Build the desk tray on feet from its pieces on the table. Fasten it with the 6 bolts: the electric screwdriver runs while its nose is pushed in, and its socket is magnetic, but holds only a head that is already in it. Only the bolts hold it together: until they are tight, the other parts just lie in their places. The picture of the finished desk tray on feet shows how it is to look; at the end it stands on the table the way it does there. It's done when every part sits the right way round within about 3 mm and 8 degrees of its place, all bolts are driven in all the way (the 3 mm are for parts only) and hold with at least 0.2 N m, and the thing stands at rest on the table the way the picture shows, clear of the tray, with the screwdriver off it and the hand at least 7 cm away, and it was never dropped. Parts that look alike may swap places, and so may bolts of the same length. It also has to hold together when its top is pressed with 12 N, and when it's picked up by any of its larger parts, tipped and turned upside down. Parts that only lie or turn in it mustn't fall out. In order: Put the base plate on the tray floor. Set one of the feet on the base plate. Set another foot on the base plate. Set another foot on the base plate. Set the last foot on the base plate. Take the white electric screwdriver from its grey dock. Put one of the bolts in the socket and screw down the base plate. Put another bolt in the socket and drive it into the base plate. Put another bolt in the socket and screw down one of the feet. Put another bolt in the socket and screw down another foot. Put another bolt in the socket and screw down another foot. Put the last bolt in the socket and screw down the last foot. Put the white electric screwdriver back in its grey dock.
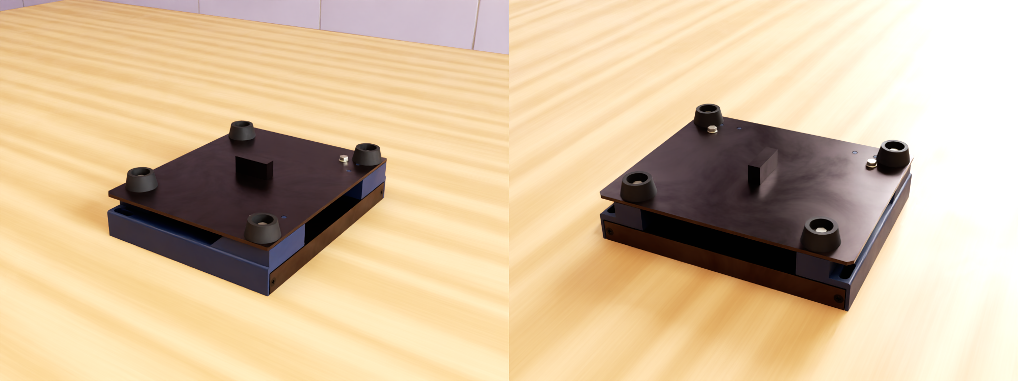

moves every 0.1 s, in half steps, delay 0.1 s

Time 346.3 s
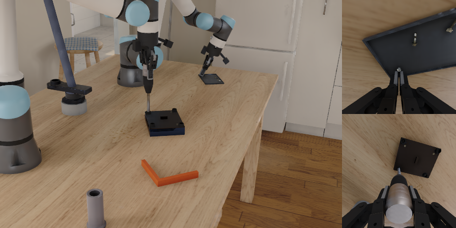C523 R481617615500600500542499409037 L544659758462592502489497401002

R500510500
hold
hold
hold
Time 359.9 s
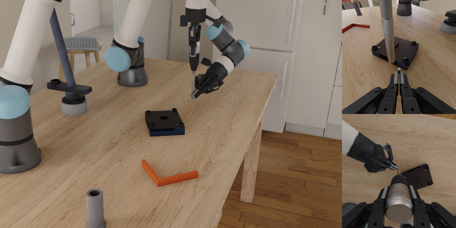C523 R524597625501600499479499402037 L526642630433552447437499578002

R500498500500500500500
hold
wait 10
R499500502
R493508508
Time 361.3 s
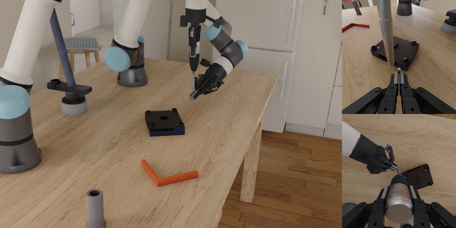C523 R524597625501600499479499402037 L525643629434552447437499578002

R491512511
R491514511
R493512508
R496510505
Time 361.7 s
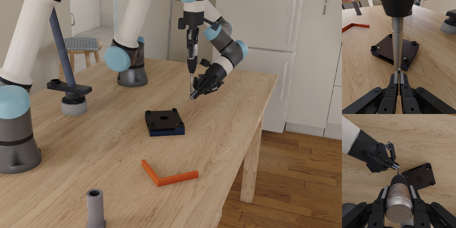C523 R522601627500600499479499402037 L525643629434552447437499578002

R499506502
hold
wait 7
R500500500
R500502500
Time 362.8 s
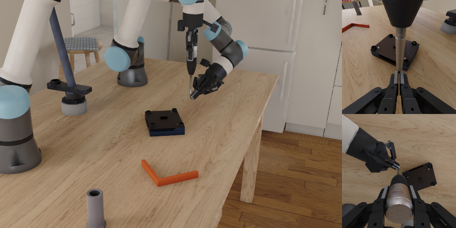C523 R522602628501600499479499402037 L525643629434552447437499578002

R500502500
R500502500
hold
hold
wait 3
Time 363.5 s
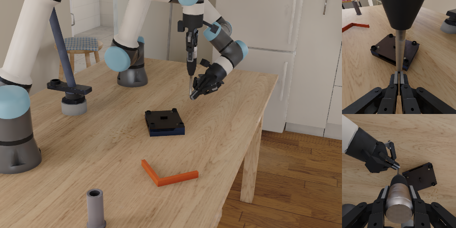C523 R522602628501600499479499402037 L525643629434553447437499578002

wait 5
R500500500500502500500
R500500500500526500500
R502500501500562500500
R502500501500582500500
R502500501500584500500
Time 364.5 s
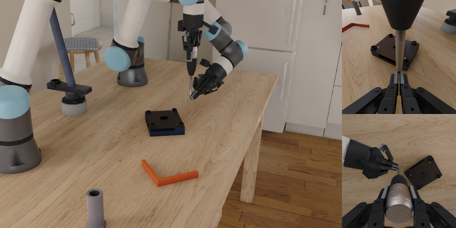C523 R522602628500600499449499414037 L525643629434553447437499578002

R502500501500556500500
R500502500500518500500
R500502500500496500500
R500502500500492500500
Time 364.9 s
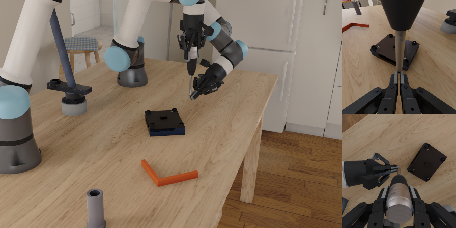C523 R522603628500600499425500434037 L525643629434553447437499578002

R500500500500494500500
hold
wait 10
R500498500
R500498500500474500500
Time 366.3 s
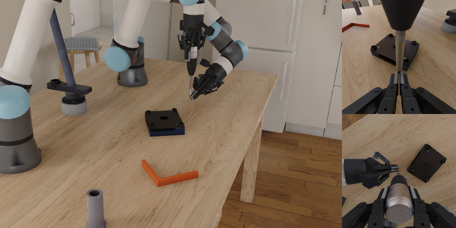C523 R522603628500600499427499431037 L525643629434553447437499578002

R498498499500438500500
R498498499500418500500
R498498499500414500500
R500500500500442500500
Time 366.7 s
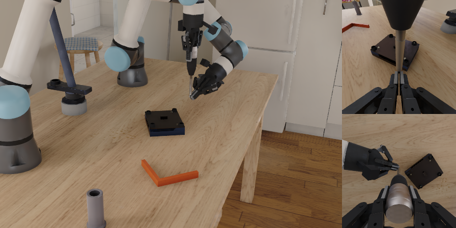C523 R522602628500600499459499409037 L525643629434552447437499578002

R500500500500482500500
R500500500500504500500
R500498500500510500500
R500496500
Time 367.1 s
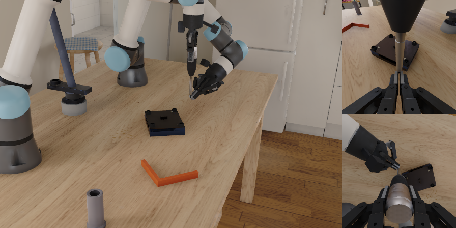C523 R522603628501600499482499402037 L525642629434552447437499578002

hold
hold
hold
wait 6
L500502500500500500514
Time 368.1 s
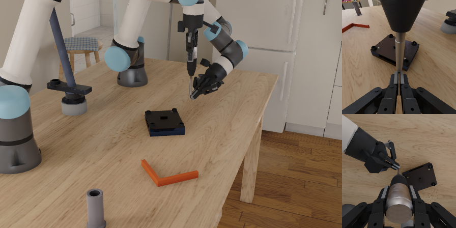C523 R522603628500600499479499402037 L525642629434552447437499578002

L500502500500500500508
hold
hold
hold
